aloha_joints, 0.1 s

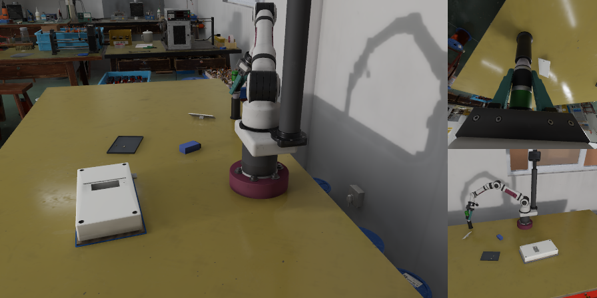R joints 108 53 67 20 58 -96, -78 -580 882, 33 -37 -87, 74 67 -1, 37. Camera 314 918 1303, -20 -89 -41, -97 22 0
[1.883, 0.923, 1.173, 0.341, 1.005, -1.675, 0.46]

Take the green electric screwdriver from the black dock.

[1.883, 0.914, 1.169, 0.331, 1.017, -1.669, 0.00]
